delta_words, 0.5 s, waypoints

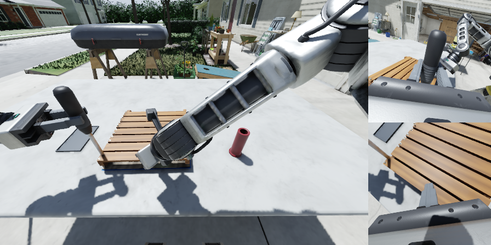R -107 335 250, -45 78 43, 69 0 73, 0. L -268 191 257, 94 2 35, 35 0 -94, 34. Base. Head 0 40. Camera 405, 0 64 77, 100 0 0

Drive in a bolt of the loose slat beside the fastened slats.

R down 11 tipnear 1 tipright 1 open 1 L left 1 down 6 away 1 tipaway 0 close 10 B500500500 E501500
